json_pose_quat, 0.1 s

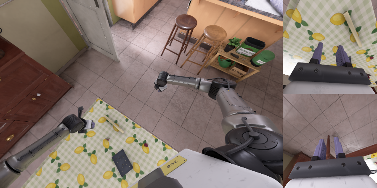R 447 -325 92, 0 0 -100, -100 -7 0, 26. L 418 260 158, 0 -1 -100, -42 -91 1, 40. Base. Camera 209 -27 873, 32 -17 -93, -48 -88 0
{"right": {"position": [0.447, -0.325, 0.092], "rotation": [0.001, -0.732, 0.681, -0.002], "gripper": 0.026}, "left": {"position": [0.418, 0.260, 0.158], "rotation": [0.003, 0.977, -0.214, 0.001], "gripper": 0.040}, "base": [0.000, 0.000, 0.000]}

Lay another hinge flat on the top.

{"right": {"position": [0.447, -0.325, 0.093]}, "left": {"position": [0.419, 0.260, 0.158]}, "base": [-0.001, 0.000, 0.024]}
